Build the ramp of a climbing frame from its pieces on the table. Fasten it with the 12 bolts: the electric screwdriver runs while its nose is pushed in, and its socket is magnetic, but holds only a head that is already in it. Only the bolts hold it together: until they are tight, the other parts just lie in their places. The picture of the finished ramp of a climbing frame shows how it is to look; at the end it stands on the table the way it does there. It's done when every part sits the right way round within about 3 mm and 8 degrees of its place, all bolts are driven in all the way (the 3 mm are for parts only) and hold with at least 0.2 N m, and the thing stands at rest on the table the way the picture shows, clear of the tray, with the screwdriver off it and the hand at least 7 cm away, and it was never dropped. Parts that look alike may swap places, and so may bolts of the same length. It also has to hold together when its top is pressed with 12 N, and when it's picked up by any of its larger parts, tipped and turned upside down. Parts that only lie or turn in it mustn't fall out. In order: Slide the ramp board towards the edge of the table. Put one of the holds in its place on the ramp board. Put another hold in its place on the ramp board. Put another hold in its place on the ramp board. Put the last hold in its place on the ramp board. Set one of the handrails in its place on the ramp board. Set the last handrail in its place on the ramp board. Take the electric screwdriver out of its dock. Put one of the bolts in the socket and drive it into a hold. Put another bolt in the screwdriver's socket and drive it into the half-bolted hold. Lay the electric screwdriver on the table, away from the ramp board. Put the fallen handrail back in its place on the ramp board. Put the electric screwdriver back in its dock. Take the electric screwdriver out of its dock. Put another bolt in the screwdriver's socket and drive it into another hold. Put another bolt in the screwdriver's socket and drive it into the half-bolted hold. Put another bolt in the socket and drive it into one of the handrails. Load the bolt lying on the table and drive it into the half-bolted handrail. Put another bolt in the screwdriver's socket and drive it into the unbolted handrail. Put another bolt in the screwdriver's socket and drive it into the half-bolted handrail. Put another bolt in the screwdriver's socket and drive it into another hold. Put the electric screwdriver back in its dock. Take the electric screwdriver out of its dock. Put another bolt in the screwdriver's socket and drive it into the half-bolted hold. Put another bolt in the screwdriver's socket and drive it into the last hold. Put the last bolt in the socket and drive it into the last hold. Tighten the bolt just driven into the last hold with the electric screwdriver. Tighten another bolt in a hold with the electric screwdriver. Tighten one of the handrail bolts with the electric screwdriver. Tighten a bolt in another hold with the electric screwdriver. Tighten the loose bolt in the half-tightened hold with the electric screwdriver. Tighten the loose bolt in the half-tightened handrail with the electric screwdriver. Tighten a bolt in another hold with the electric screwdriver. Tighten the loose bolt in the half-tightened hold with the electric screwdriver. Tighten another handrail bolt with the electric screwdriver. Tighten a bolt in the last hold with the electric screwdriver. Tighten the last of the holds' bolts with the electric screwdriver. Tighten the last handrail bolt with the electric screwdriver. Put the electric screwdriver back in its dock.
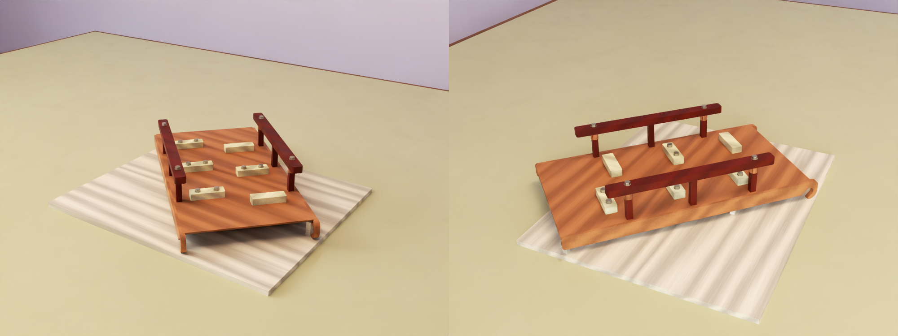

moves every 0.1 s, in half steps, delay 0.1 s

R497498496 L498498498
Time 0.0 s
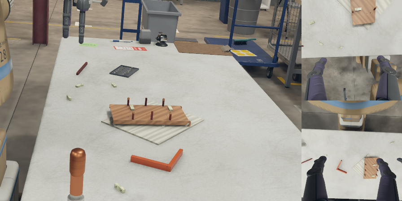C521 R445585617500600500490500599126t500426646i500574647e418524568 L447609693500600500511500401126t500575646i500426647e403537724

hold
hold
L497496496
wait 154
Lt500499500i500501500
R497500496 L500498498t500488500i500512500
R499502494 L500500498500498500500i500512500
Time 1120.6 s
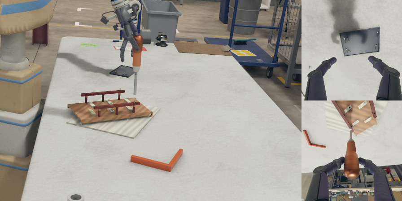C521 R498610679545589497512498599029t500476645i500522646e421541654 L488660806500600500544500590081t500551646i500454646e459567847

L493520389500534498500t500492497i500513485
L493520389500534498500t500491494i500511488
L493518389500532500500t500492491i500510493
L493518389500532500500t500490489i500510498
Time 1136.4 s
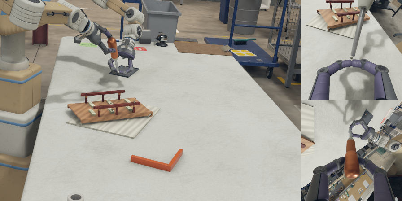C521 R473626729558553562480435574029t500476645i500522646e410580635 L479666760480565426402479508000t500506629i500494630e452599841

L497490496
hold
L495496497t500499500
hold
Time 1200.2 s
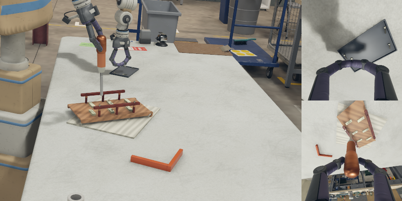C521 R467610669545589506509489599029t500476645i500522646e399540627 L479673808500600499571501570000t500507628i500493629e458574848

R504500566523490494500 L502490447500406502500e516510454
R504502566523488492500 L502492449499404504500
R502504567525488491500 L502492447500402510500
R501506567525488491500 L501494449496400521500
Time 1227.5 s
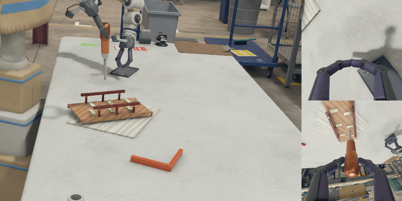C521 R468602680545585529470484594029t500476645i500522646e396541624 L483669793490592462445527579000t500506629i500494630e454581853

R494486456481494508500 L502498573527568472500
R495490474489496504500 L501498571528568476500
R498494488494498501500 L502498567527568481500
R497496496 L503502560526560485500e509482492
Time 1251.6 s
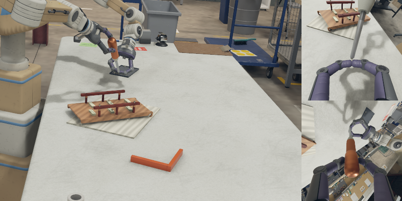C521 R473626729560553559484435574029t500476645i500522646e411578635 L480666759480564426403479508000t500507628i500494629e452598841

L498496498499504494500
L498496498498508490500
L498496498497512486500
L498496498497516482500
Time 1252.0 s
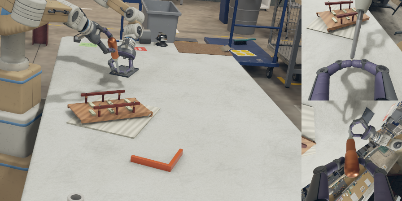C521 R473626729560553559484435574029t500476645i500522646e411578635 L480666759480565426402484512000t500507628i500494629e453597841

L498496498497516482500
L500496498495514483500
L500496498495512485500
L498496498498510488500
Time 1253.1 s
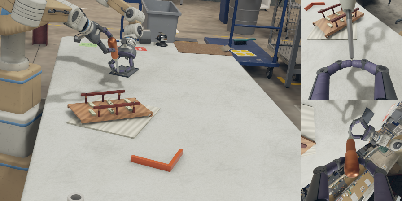C521 R473626729560553559484435574029t500476645i500522646e411578635 L480666759480565426403500526000t500507628i500494629e453596841

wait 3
Ri500465482
hold
hold
R498496500501504504500
R500496500502510510500
R502494502504520522500i500466483
R504494501506528531500 Li500511491
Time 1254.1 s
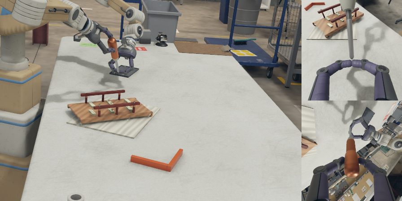C521 R473626729560555558488435575029t500476645i500522646e412577636 L480666759480565426403500526000t500507628i500494629e453596841

R504492501509532535500
R502492502509532535500
R502494500509532535500
R502494498509534535500e526466542 L496498501
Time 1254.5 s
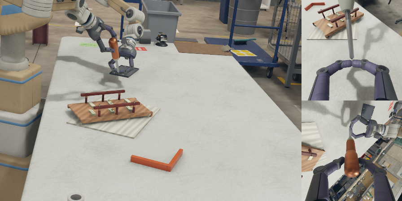C521 R474626729558564550515432571029t500476645i500522646e417571642 L480665759480565426403500526000t500507628i500494629e453596841

R500494498509536537500 Le503494495
R500494500509534537500
R500492500509534535500
R495500497509534535500
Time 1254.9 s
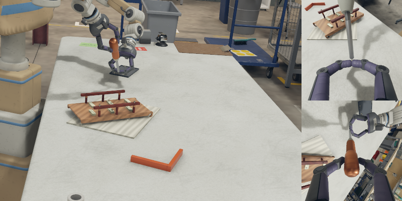C521 R475625729550577541551436558029t500476645i500521646e422565650 L481665759480564426403500526000t500507628i500494629e454595841

R498494498511534535500 L498494498
R496494499510532531500
R496496499506524521500
R495496497505514513500
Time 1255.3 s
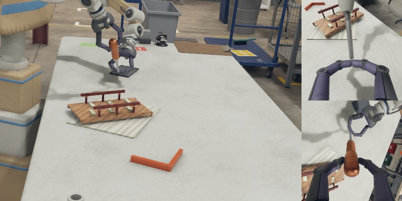C521 R474626729539585535577449539029t500476645i500521646e425563656 L480665759480565426403500526000t500507628i500494629e454595841

R495496497
hold
hold
R498496498500500500500
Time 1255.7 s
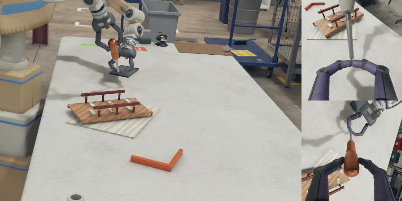C521 R474626729536587535582453533029t500476645i500521646e425562657 L480665759480565426403500526000t500507628i500494629e454595841

L498498500
L498500500
hold
hold
R496494499
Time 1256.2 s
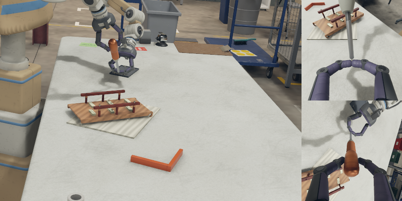C521 R474626729536587535582453533029t500476645i500521646e425562657 L481666759480565426403500526000t500507628i500494629e454596841

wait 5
L496494499
hold
Lt500495498i500511492
L497498496t500498499i500505496
Lt500501500i500499500
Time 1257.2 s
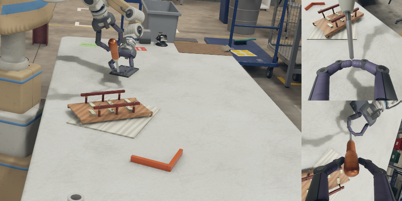C521 R474626729536587535582453533029t500476645i500521646e425562657 L480665759480565426403500526000t500507628i500494629e454595841

Lt500503500i500498500
L496496501t500505500i500495500
Lt500506501i500493501
Lt500505501i500494501
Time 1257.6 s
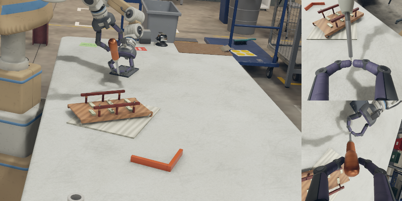C521 R474626729536587535582453533029t500476645i500521646e425562657 L480666759480565426403500526003t500511629i500491629e454596841

Li500496501
hold
Li500498501
hold
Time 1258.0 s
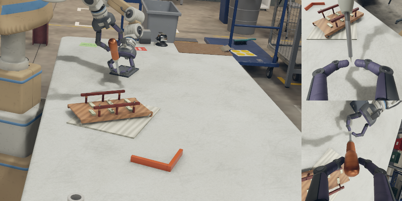C521 R474626729536587534582453533029t500476645i500521646e425562658 L480666759480565426403500526012t500515629i500486630e454596841

hold
hold
Lt500501501
hold
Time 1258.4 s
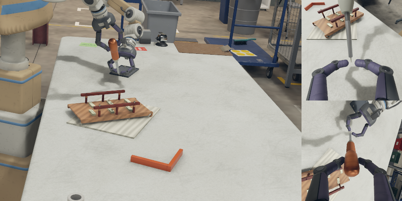C521 R474626729536587534582453533029t500476645i500521646e425562658 L480666759480565426403500526013t500515630i500485631e454596841

hold
hold
hold
hold
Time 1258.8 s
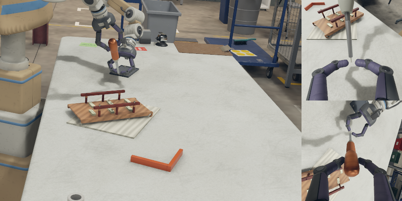C521 R474626729536587534582453533029t500476645i500521646e425562658 L480666759480565426403500526014t500516630i500485631e454596841

hold
hold
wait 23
L498494500
L499490504
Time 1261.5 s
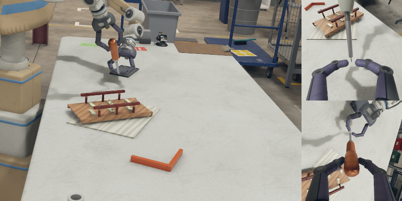C521 R474626729536587534582453533029t500476645i500521646e425562658 L480666759480565426403500526014t500516631i500485631e454596841

R495492497 L500484512
R494484491500500498500 L501480518
R494470479498498498500 L503474524
R494458469493496495500 L503474526
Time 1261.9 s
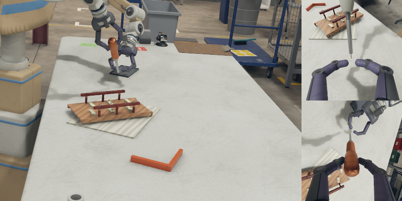C521 R474625728536587534582453533029t500476645i500521646e425562657 L481663762480565426403500526014t500516631i500485631e453594843

R497452464484488491500 L502484520
R503454465473482487500e495438507 L500492522
R510462468466476484500 L505494546
R513468471462472483500e497436527 L508492572502502498500
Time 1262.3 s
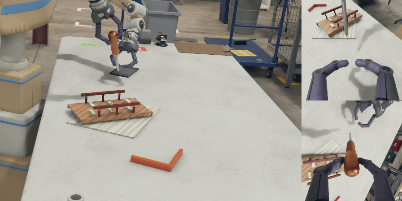C521 R475616721539588526575453547029t500476645i500521646e424553655 L482660767480565426403500526014t500516631i500485631e453592846

R514472475462468485500e495438529 L507490588503504493500
R516474475465468486500 L505492589506512487500t500509500i500491500
R516478475465466488500 L502494577511524473500t500518503i500479506
R515480473465466488500 L501492559517536460500t500521510i500474514
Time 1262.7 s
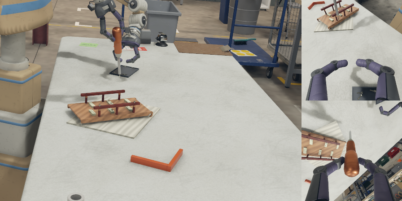C521 R478612716544589513559461570029t500476645i500521646e423541661 L484660783481567428404504529018t500518631i500483631e451588854

R514482475468464492500 L499492547522544453500t500530514i500465514
R512482477468464494500e495476519 L500492543524550453500t500529511i500468509
R514484477469462496500 L500490543526556454500t500523505i500478503
R514488479471466497500 L500490541527558458500t500512501
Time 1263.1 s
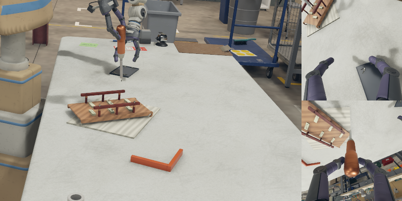C521 R482609710547588503533480592029t500476645i500521646e422536664 L486659796485583445426528562099t500556646i500441647e451580858

R512494479476470501500 L502492540527560460500t500506500
R507500484482476501500 L502492540528562464500e515466491
R502506491490486502500 L502492540529564468500
R499510496 L502490540531566472500
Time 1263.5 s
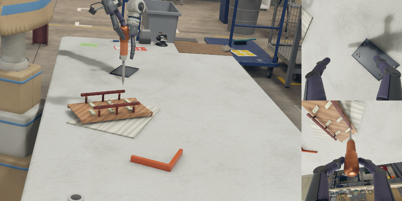C521 R485609707546589498514495599029t500476645i500521646e422534666 L487658806491594467468528590113t500565646i500435647e452574859

R496510499 L500492541532566476500
R496508499500500498500 L499494539531564480500
R496502499 L498494533528556485500e516472477
Rt500524490 L499494527524544489500
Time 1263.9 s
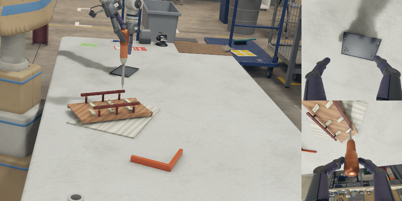C521 R485612707546589498513496599029t500476645i500521646e422536666 L488658815497599490516510598114t500565646i500435647e454569857

R496496499500500500500 L501494514515524495500
L497500507508512499500
hold
hold
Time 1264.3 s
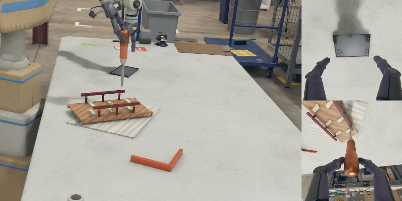C521 R485612707546589498513496599029t500476645i500521646e423535666 L488657818500600500532500595114t500565646i500435647e456566854

hold
L498496498
hold
hold
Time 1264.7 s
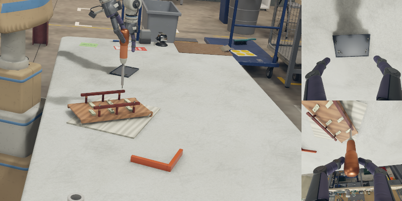C521 R485612707546589498513496599029t500476645i500521646e423535666 L488657818500600500532500595114t500565646i500435647e456566854

hold
hold
hold
hold
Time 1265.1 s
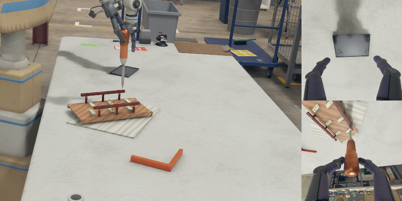C521 R485612707546589498513496599029t500476645i500521646e423535666 L488657818500600500532500595114t500565646i500435647e456566854

hold
hold
hold
hold
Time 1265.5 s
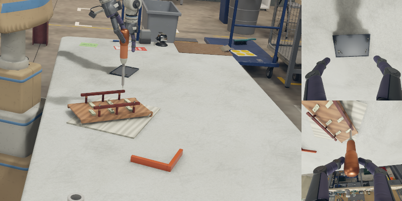C521 R485612707546589498513496599029t500476645i500521646e423535666 L488657818500600500532500595114t500565646i500435647e456566854

Ri500466484
hold
hold
hold
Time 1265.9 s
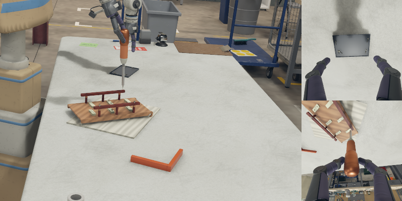C521 R485612707546589498513496599029t500476645i500521646e423535666 L488657818500600500532500595114t500565646i500435647e456566854

hold
hold
hold
hold
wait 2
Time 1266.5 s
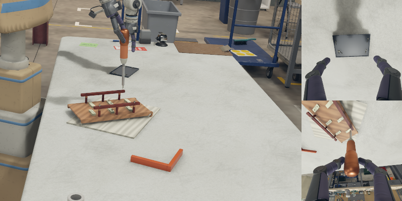C521 R485612707546589498513496599029t500476645i500521646e423535666 L488657818500600500532500595114t500565646i500435647e456566854

hold
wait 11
R494496499
R490498500
R488498500
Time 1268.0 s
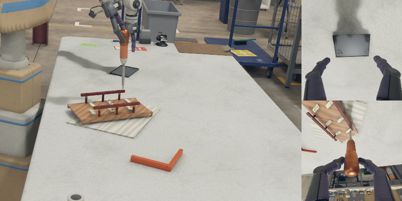C521 R485612707546589498513496599029t500476645i500521646e423535666 L488657818500600500532500595114t500565646i500435647e456566854

R486500501
R484500501
R486500501
R488500500
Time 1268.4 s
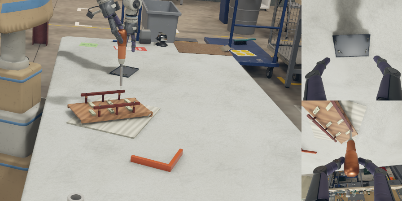C521 R482612707546589498513496599029t500476645i500521646e423535666 L488657818500600500532500595114t500565646i500435647e456566854

R492500500
R496500499
R498500498
R497500496
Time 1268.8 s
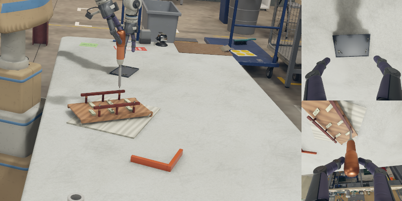C521 R482613707546589498513496599029t500476645i500521646e423535666 L488657818500600500532500595114t500565646i500435647e456566854

R497500496
hold
R496498499
hold
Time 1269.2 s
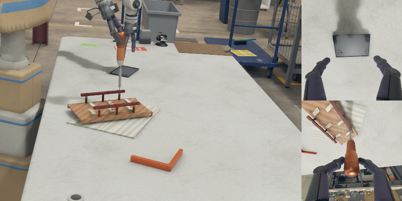C521 R482614707546589498513496599029t500476645i500521646e423536666 L488657818500600500532500595114t500565646i500435647e456566854

hold
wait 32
R496498499
R496502499
R496504499
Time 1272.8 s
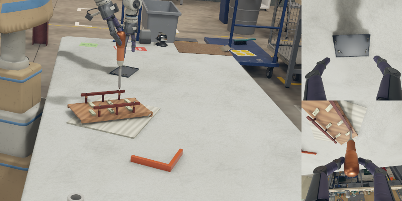C521 R482615707546589498513496599029t500476645i500521646e423536666 L488657818500600500532500595114t500565646i500435647e456566854

R496504499
R496502499
R496506499
R498506498
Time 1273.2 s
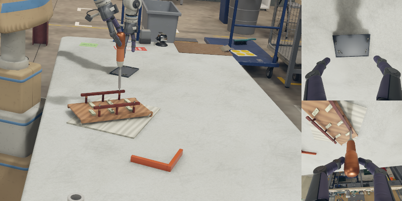C521 R482615707547588498513496599029t500476645i500522646e423537666 L488657818500600500532500595114t500565646i500435647e456566854

R498506498
hold
hold
hold
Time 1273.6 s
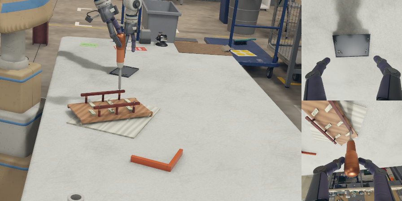C521 R482616707546589498513496599029t500476645i500522646e424537666 L488657818500600500532500595114t500565646i500435647e456566854

hold
hold
hold
R498496498
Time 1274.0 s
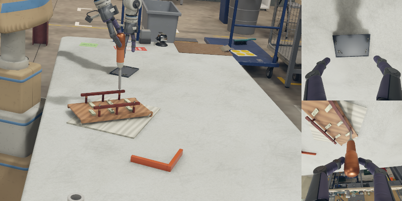C521 R482616707546589498513496599029t500476645i500522646e424537666 L488657818500600500532500595114t500565646i500435647e456566854

R498492498
R498490498
R496492501
hold
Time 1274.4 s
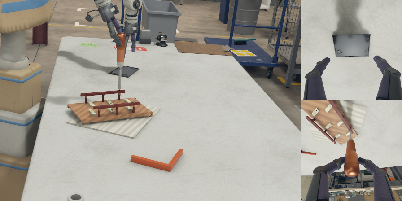C521 R482616707546589498513496599029t500476645i500522646e423537666 L488657818500600500532500595114t500565646i500435647e456566854

Ri500466484
R496496499
R496498499
R496500499
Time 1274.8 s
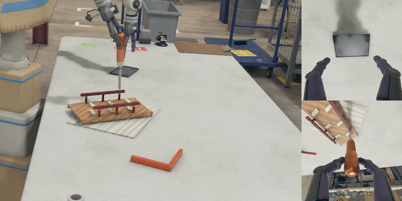C521 R482616708546589498513496599029t500476645i500522646e423537666 L488657818500600500532500595114t500565646i500435647e456566854

R498500498
R498500498
hold
hold
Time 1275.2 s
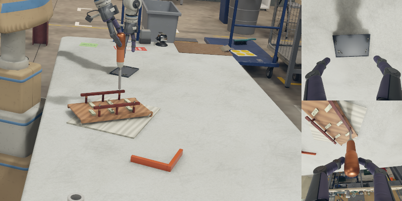C521 R482616708546589498513496599029t500476645i500522646e424537666 L488657818500600500532500595114t500565646i500435647e456566854

hold
hold
hold
hold
